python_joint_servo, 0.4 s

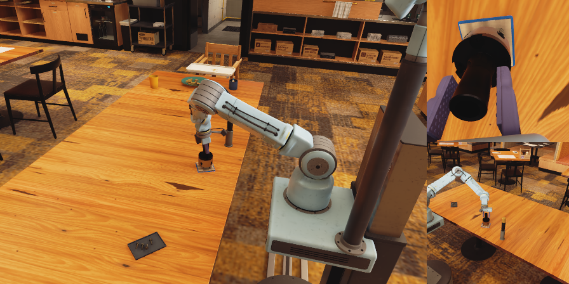R joints 1 65 -50 96 -115 -57 96, 501 -304 107, -15 -10 -98, -51 86 -1, 44. Torso joints 586. Base. Camera 219 942 881, 17 -85 -49, -97 -22 4
arm.servo_j([0.011, 1.141, -0.873, 1.668, -2.006, -0.992, 1.667])
arm.gripper.move(0.044)
torso.move(0.586)
base.move(0.000, 0.000, 0.000)

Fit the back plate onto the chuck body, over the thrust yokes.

arm.servo_j([0.020, 1.138, -0.874, 1.654, -2.007, -1.006, 1.674])
